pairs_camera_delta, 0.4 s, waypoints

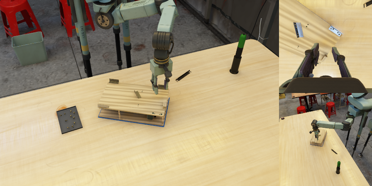R 96 -27 1229, 3 73 68, 94 -25 23, 40. Base. Camera 1713, -3 -73 -68

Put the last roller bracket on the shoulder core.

position x=-95 y=-2 z=+29 rotation rx=+0.1 ry=-0.1 rz=+0.1
